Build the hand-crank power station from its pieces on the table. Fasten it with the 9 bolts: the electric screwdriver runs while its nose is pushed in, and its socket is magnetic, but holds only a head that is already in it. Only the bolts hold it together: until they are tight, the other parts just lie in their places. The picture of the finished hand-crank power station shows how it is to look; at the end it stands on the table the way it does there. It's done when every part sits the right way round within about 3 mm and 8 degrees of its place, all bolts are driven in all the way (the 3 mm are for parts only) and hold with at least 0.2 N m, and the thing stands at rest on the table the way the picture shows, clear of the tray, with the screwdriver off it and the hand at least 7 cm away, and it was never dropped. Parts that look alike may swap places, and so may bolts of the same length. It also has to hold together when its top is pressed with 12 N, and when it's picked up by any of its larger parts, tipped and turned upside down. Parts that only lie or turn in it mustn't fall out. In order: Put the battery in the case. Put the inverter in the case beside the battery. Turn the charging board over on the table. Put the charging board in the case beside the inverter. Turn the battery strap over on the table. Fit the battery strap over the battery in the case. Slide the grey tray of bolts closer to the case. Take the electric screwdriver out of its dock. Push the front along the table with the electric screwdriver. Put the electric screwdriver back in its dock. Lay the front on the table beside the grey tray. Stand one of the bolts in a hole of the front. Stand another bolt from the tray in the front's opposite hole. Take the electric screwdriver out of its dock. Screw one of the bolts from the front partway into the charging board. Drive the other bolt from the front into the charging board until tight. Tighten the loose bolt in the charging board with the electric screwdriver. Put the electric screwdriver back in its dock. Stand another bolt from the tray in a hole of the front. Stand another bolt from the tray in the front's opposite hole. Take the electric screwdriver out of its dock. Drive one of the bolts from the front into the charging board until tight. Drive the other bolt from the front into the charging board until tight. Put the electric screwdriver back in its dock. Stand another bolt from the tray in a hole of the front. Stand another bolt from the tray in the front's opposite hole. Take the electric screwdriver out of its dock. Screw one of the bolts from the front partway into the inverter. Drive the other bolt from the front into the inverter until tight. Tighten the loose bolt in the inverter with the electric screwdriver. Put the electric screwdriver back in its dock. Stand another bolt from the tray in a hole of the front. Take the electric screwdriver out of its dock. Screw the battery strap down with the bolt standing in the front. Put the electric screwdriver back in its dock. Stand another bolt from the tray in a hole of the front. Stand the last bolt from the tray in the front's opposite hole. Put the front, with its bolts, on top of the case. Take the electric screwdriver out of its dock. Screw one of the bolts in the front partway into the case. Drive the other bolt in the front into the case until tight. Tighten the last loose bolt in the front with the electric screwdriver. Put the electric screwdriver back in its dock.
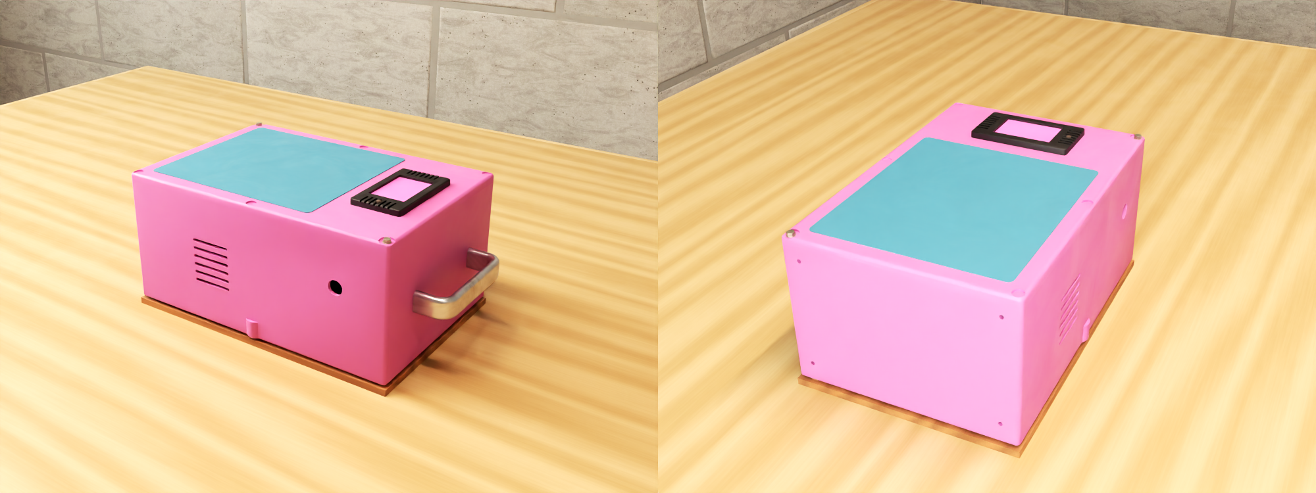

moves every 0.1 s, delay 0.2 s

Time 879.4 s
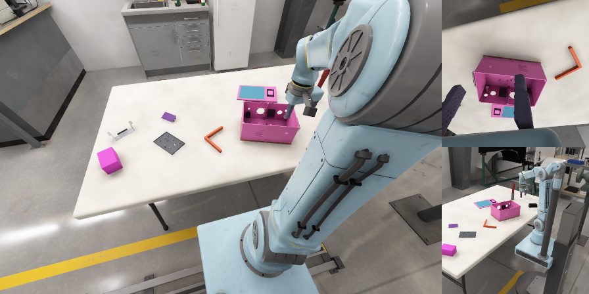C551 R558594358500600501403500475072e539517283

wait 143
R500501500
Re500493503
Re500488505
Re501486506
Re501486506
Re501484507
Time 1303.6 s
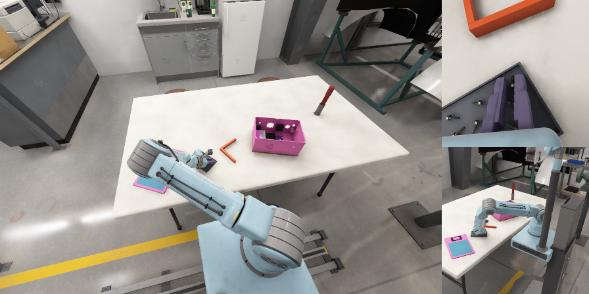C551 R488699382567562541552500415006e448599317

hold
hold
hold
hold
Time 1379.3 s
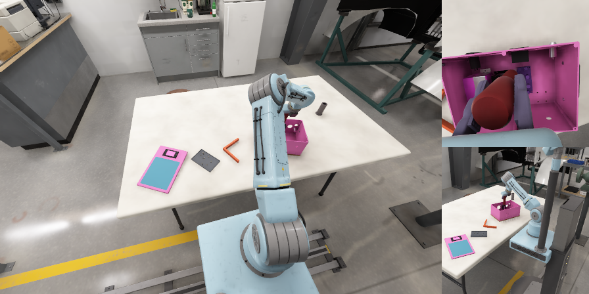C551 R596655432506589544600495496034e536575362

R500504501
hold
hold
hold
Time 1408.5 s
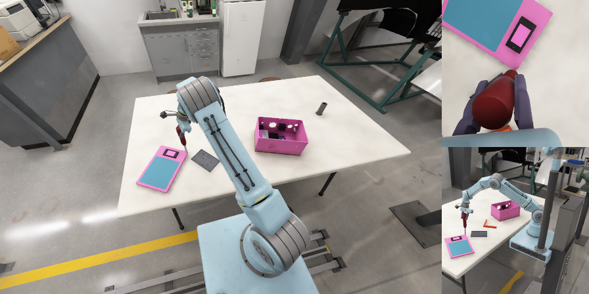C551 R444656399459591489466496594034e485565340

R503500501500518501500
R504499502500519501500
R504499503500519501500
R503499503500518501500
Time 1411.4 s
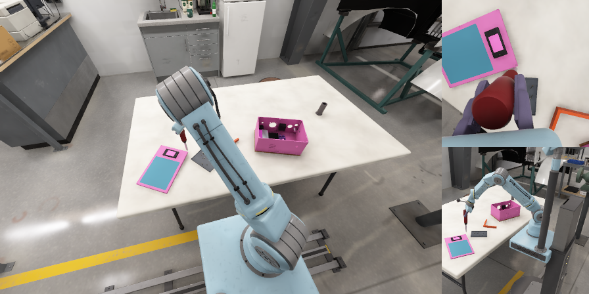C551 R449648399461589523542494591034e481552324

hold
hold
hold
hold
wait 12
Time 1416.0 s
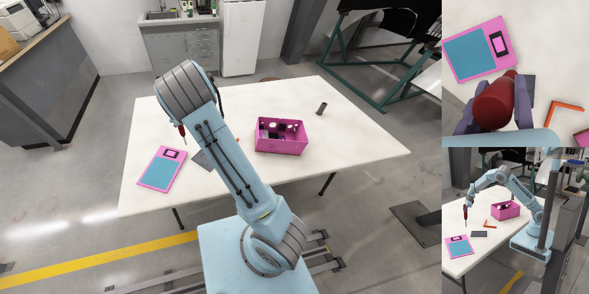C551 R452628399461589523543495590034e485544317

R547474504498510499500
R554486505498511499500
R556494504498512499500
R555498504498512499500
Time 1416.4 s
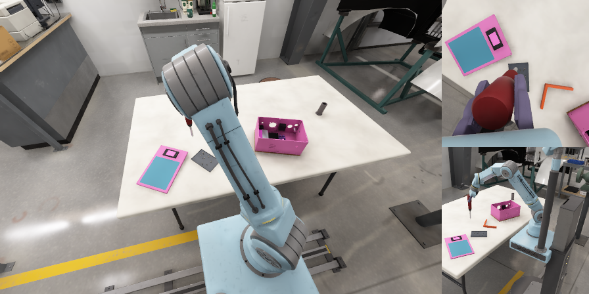C551 R470616400466590526555497583034e494536313

R555499505498512500500e512494503
R556499505499513500500
R556498505499513499500
R556499504499512499500
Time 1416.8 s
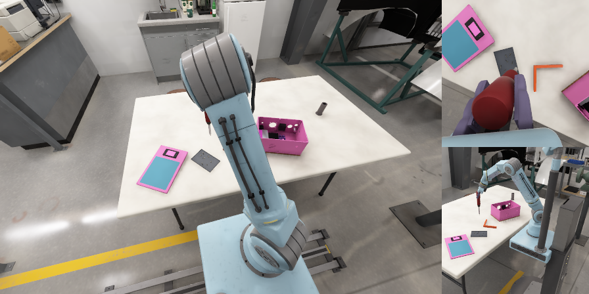C551 R491616402470591529568498573034e500534314

R555500504499512500500
R556500504499512500500
R555500504499512500500
R556499504499512500500
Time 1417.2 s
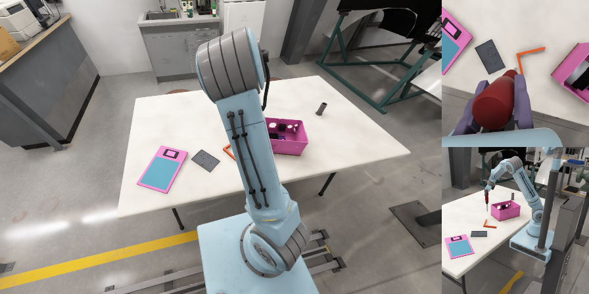C551 R516616404477591533580499560034e507533318

R557497504500513501500
R556497505501513501500
R556499505500512500500
R556500504500512500500
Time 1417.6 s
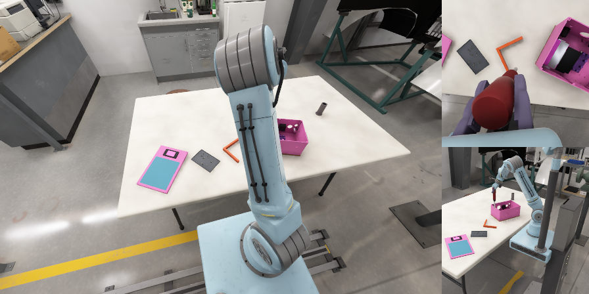C551 R540616406483591537590500544034e514534323

R557500503501512501500
R556499503501512501500
R556499504501512501500
R557500505501512501500
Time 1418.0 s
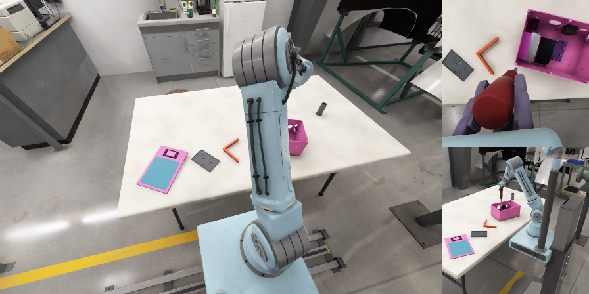C551 R564616407488591540596500527034e523537331

R559500504502512501500
R559501505502513501500
R554503504502512501500
R543514503502509501500
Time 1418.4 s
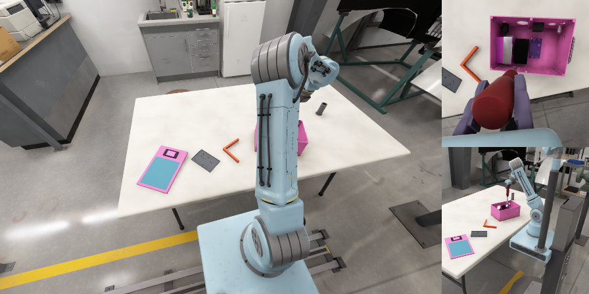C551 R589616409495590543600502509034e535543339

R532526502501507501500
R516536501500504501500
R503540500
R498541499
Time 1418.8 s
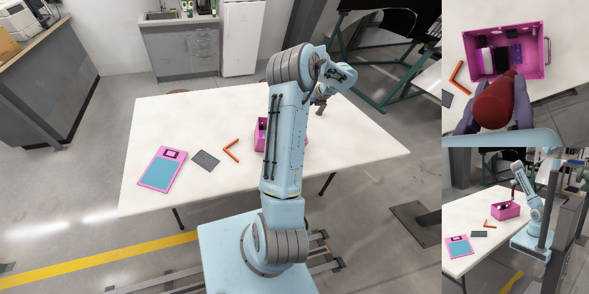C551 R606624411499589545600503496034e544551346

R498540500500500500500e502518514
R499533500
R499525500
R499513500
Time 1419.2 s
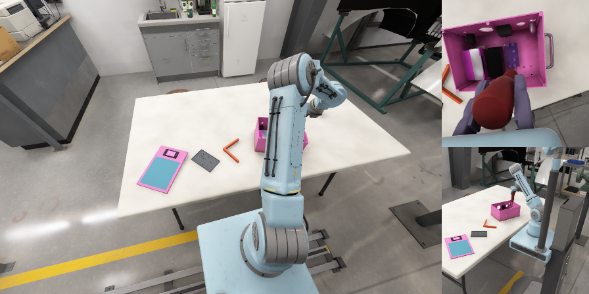C551 R606644411499589545600503495034e545558352

hold
hold
R500499499
hold
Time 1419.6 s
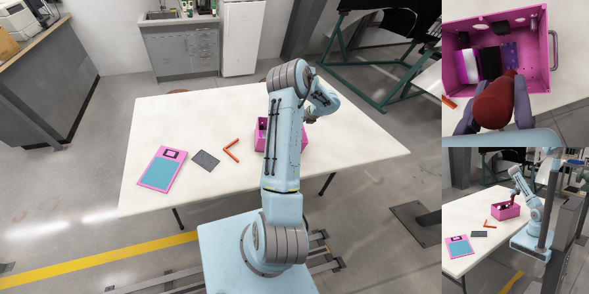C551 R606647411499589545600503495034e546560353

hold
hold
hold
hold
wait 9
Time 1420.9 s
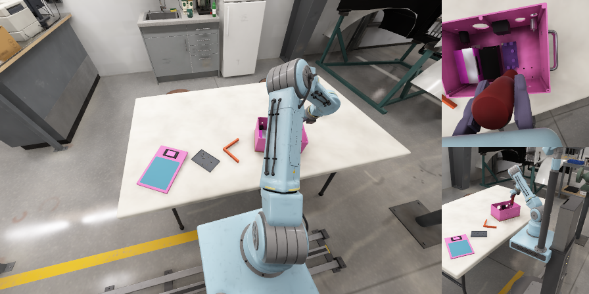C551 R606647411499589545600503495034e546560353

hold
hold
hold
hold
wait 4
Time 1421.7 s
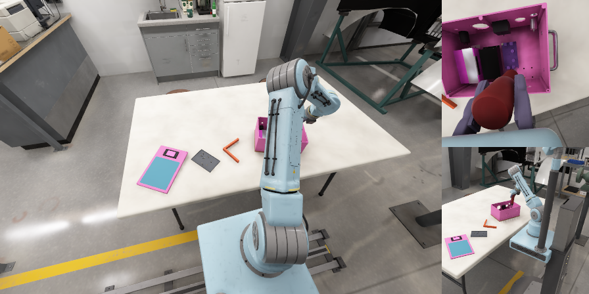C551 R606647411499589545600503495034e546560353

hold
hold
hold
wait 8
R500500500
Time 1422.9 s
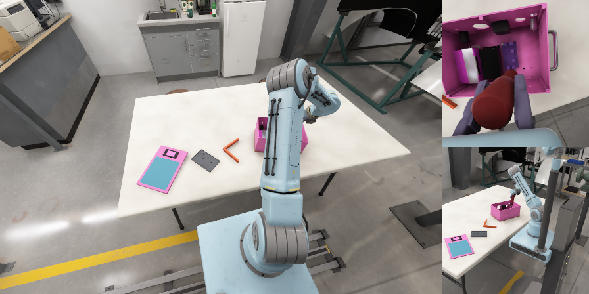C551 R606647411499589545600503495034e546560353

R501502500
R501505500
R501507500
R500507500
R500506500
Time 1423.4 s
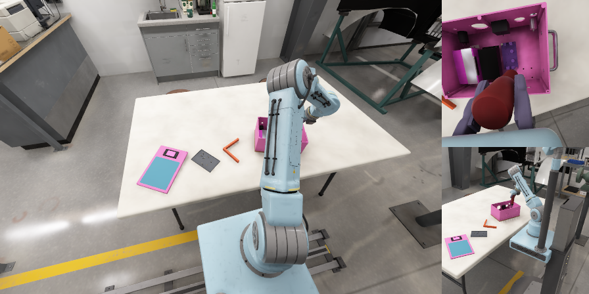C551 R607649411499589545600503495034e547561354

R501506500
R501505499
R500503499
hold
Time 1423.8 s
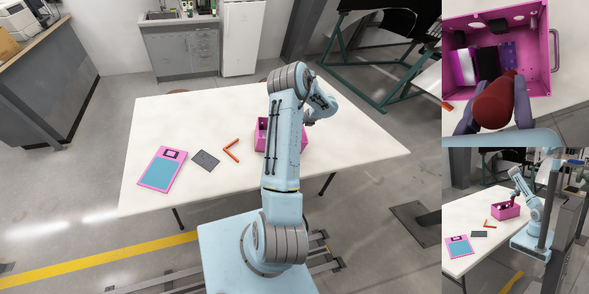C551 R607652411499589545600503495034e547563355

R500500500
R500500500
R500500500
hold
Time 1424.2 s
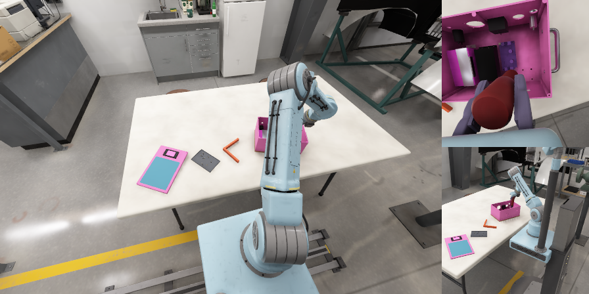C551 R607653411499589545600503495034e548563355

hold
hold
hold
hold
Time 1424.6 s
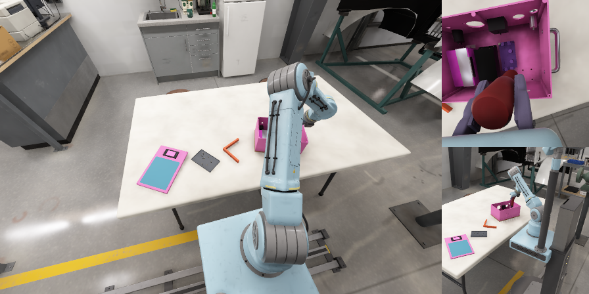C551 R607653411499589545600503495034e548563355

hold
R500500500
R500501500
R500502500
R500502500
R500502499
R500502499
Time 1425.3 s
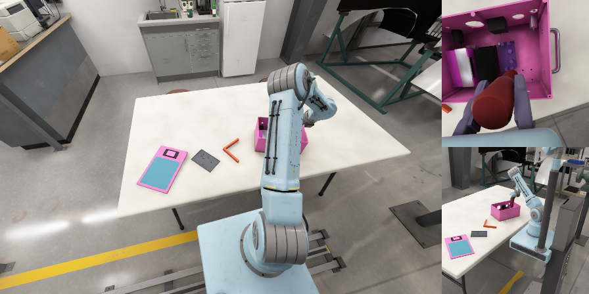C551 R607654411499589545600503495034e548564355

hold
R500501500
hold
hold
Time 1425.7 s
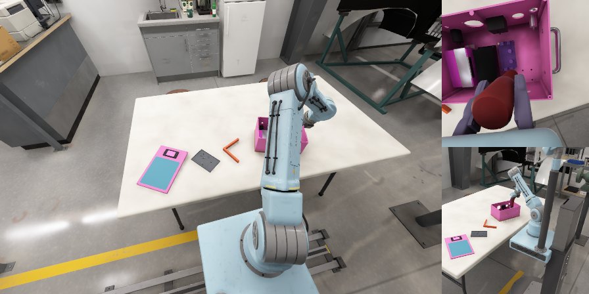C551 R607655411499589545600504495034e548564356

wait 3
R499501499
R498501498
hold
hold
R501500500
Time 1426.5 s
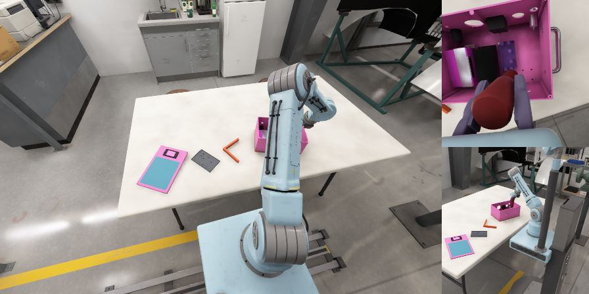C551 R607655411499589546600503495034e548563355

R502500501
R502500501
hold
R499500500
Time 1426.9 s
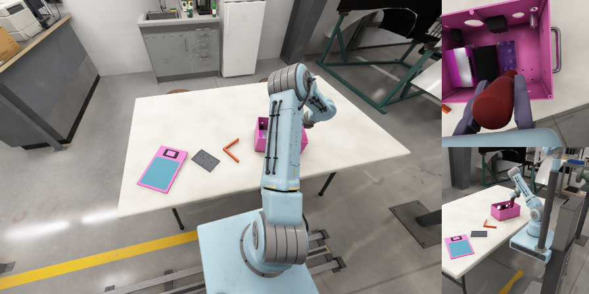C551 R607655411499589545600504495034e548564356

R497500500
hold
hold
hold
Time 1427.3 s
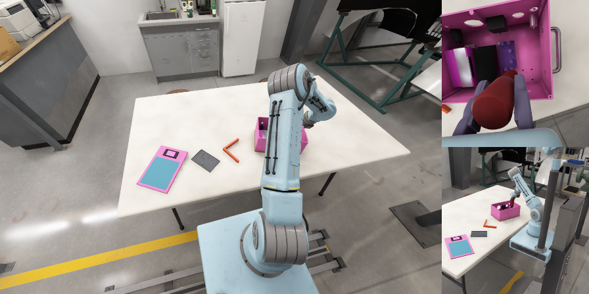C551 R607655411500589545600503495034e547564356

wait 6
R500502500
R501503499
R501504499
R501505499
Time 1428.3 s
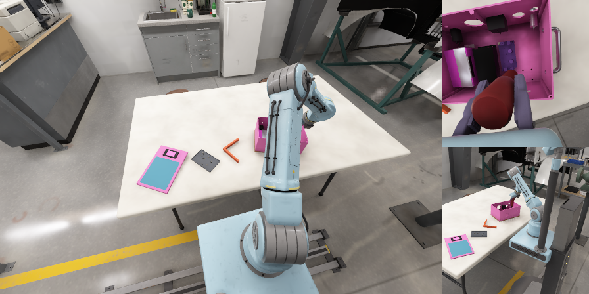C551 R607655411499589546600503495034e548564356

hold
hold
R500504500
hold
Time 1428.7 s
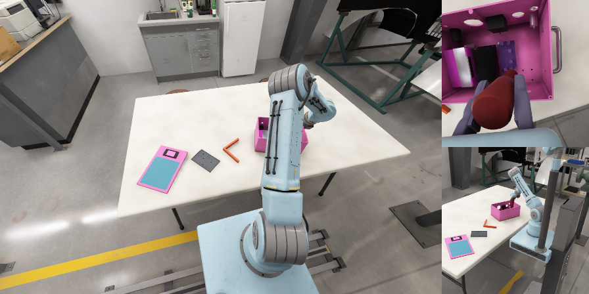C551 R607656411499589546600504495034e549564356

hold
R500504500
hold
hold
